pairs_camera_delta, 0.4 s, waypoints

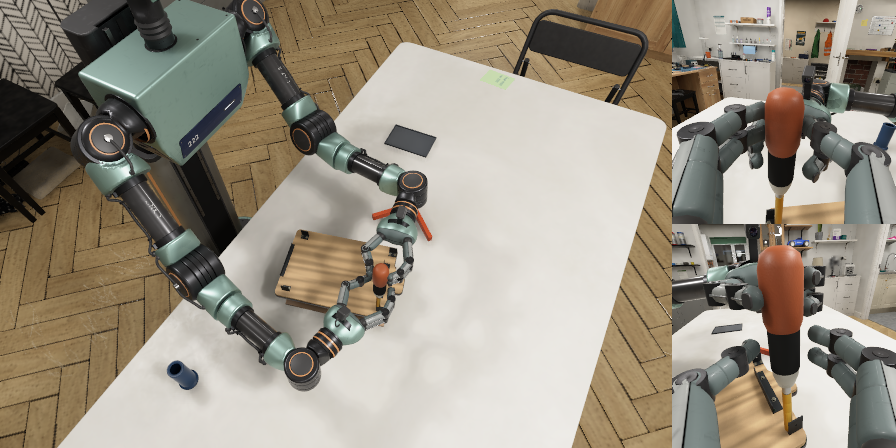R 91 138 963, 66 -63 40, 75 53 -41, 44, tips 0 -31 145, 12 30 147, -12 30 147. L 95 104 930, -37 79 -50, -93 -28 24, 27, tips 0 22 145, 12 -22 146, -12 -22 146. Base. Camera 1088, -5 -56 -83

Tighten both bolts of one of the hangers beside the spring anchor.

R: position x=-1 y=-1 z=-2 thumb thumb_x=+0 thumb_y=-1 thumb_z=+0 index index_x=+0 index_y=+0 index_z=+0 middle middle_x=+0 middle_y=+1 middle_z=+0 | L: position x=+0 y=-2 z=-2 grip=-15 thumb thumb_x=+0 thumb_y=-32 thumb_z=-15 index index_x=+0 index_y=+27 index_z=-12 middle middle_x=+0 middle_y=+25 middle_z=-10 | base forward=+0 left=+0 turn_left=+0.0
